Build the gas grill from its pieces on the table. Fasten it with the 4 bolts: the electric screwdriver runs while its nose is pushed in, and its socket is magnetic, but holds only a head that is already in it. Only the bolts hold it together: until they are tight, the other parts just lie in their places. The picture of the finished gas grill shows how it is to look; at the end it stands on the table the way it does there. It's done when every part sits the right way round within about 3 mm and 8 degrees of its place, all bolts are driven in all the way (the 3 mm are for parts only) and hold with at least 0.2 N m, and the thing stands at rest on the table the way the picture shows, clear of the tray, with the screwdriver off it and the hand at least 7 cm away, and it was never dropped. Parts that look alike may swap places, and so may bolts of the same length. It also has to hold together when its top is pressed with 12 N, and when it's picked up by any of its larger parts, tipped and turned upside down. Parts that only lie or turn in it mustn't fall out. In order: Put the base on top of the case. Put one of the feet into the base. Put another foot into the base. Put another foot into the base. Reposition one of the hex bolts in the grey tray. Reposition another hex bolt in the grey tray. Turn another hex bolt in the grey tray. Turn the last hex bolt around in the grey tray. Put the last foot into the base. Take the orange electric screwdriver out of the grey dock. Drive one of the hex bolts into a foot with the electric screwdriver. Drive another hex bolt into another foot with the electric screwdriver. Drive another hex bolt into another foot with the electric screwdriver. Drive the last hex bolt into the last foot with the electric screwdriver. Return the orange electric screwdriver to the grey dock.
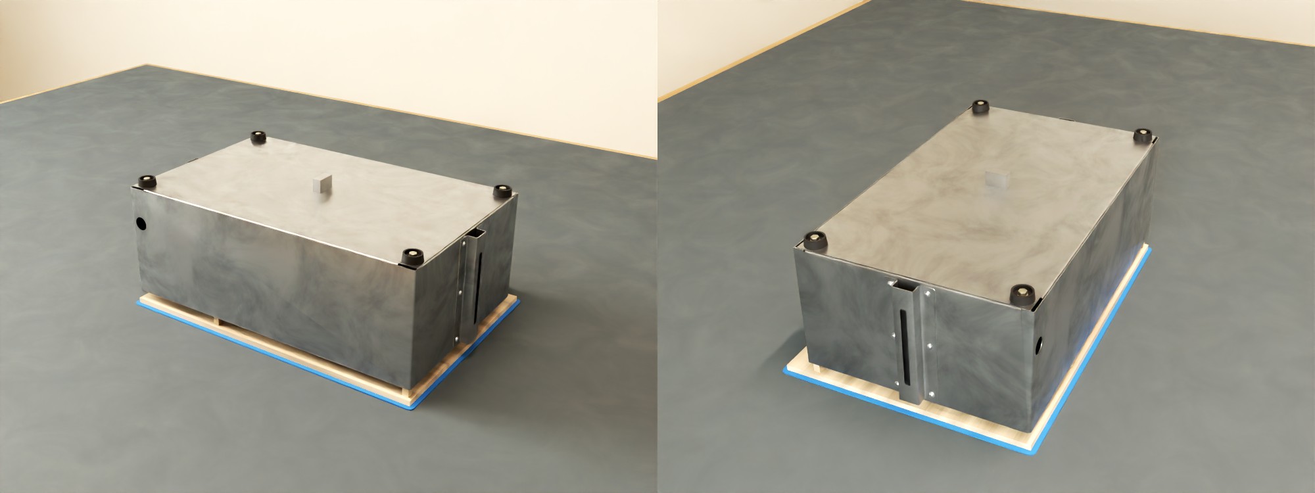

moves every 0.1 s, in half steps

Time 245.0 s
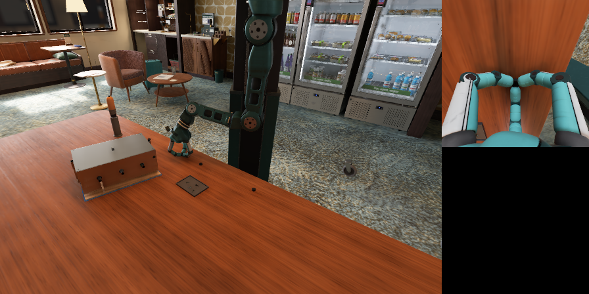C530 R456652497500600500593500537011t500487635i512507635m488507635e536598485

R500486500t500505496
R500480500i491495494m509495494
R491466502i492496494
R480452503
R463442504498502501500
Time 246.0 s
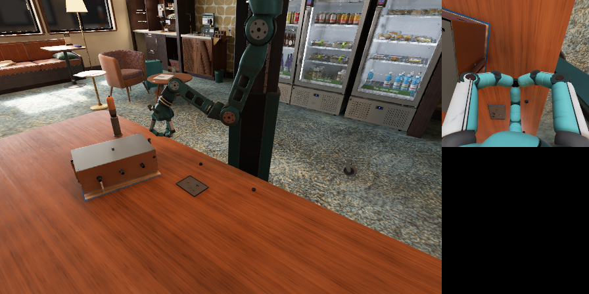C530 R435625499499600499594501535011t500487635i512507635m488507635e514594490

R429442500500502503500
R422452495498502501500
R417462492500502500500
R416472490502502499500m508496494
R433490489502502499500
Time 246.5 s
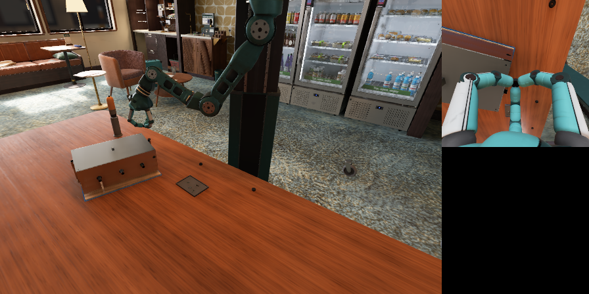C530 R414614497499600499594501533011t500487635i512507635m488507635e492584493

R457510491502502499500m508496494
R479520496m508496494
R493520498m508496494
R500512500m508496494
Rm508496494
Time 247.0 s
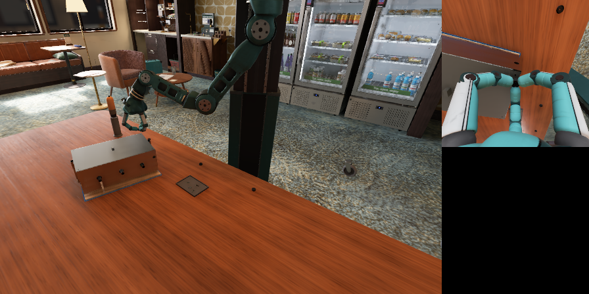C530 R409618496500600500595500533011t500487635i512507635m488507635e488582492

Rm508496494
Rm508496494
Rm508496494
Rm508496494
Rm508496494
Rm508496494
Rm508496494
Rm508496494
Rm508496494
Rm508496494
Rm508496494
Rm508496494
Rm508496494
Rm508496494
R500500500m508496494
Rm508496494
Rm508496494
Rm508496494
Rm508496494
Rm508496494
Rm508496494
Rm508496494
Rm508496494
Rm508496494
Rm508496494
Rm509496494
Rm509496494
Rm509496494
Rm508496494
Rm508496494
R500504500m508496494
R499510498m509496494
R499514498m509496494
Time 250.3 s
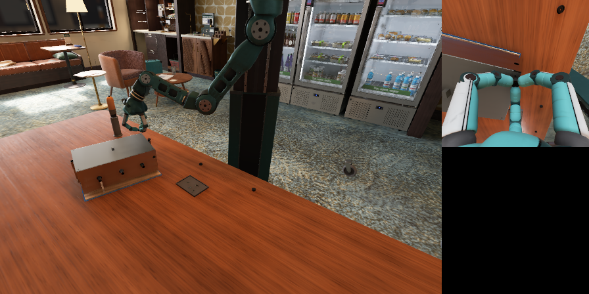C530 R409619496500600500595500533011t500487635i512507635m488507635e488582492

R500516500
R503516500
R503514500
R500510500
R499508498m509496493
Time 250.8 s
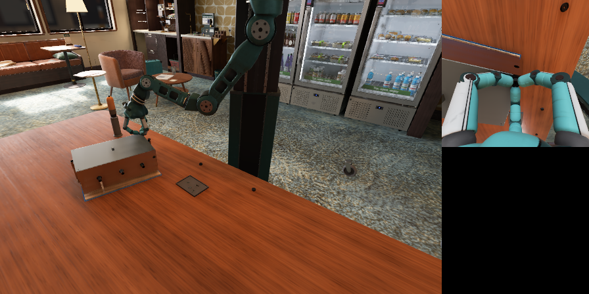C530 R409623496500600500595500533011t500487635i512507635m488507635e489583492

Rm509496493
Rt500504497i493496495m508496494
Rt500502499i497498498m504498498
Rt500499500i500500501m500500501
Ri501501500m499501500
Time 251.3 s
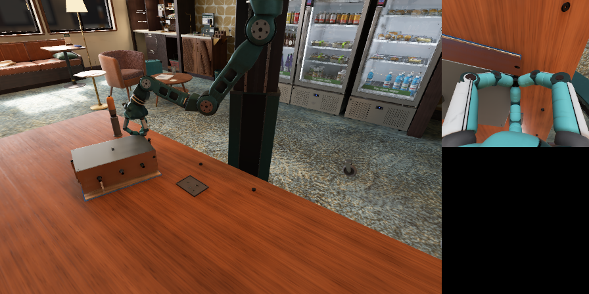C530 R409624496500600500595500533011t500487635i512507635m488507635e489583492

Rt500498500i502501500m498501500
hold
hold
Rt500499500
Rt500498501i501500501m499500501
hold
hold
hold
hold
Rm499501501
hold
hold
hold
hold
hold
hold
Rm498501501
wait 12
Rm499500501
hold
hold
hold
hold
hold
hold
hold
hold
hold
hold
hold
Rm500500501
hold
hold
hold
hold
hold
hold
hold
hold
hold
hold
hold
Rm499501500
hold
hold
hold
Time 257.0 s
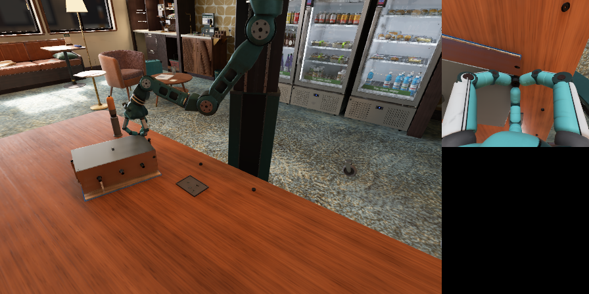C530 R409624496500600500595500533017t500483636i515508636m485509636e489583492

hold
R500492500
R501482502
R513470500500492500500
R533464497500484500500
R555472492498476501500
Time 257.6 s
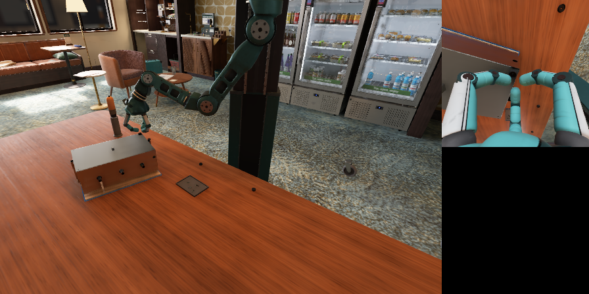C530 R413618496500600500592500538018t500483636i515508636m484509636e490584492

R573488488498468501500
R581502487500464500500
R583510482502464499500
R585520478502464499500
R587530477500464497500t500499500i501501500
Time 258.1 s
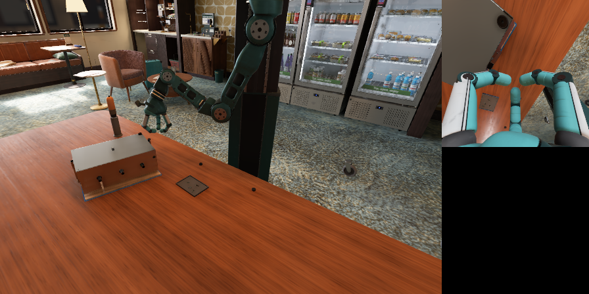C530 R434619491498600500575501566018t500483636i515508636m484509636e506592491

R587540477500464497500
R585548476499464498500
R584552474499464498500
R583552472500464497500
R578548473500464497500
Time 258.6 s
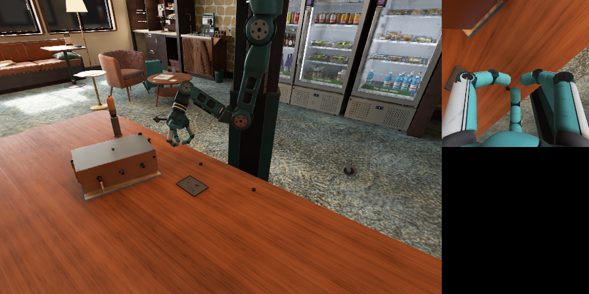C530 R458631485499600500548500588019t500482636i516509636m484509636e527597487

R575542476500464500500
R575542476500464500500
R574544477500466497500
R558546482500472497500
R535546490499482498500
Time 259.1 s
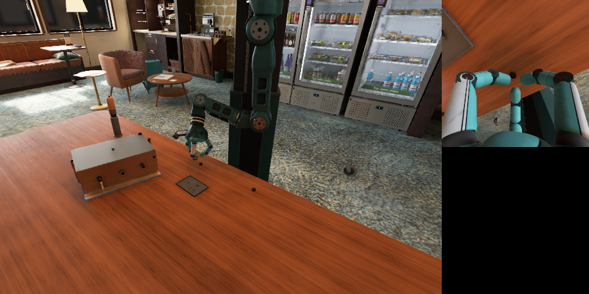C530 R478644479499600500518500598019t500482636i516509636m484509636e545597483

R518538496499492498500
R507530499
R501518502
R500506500
hold
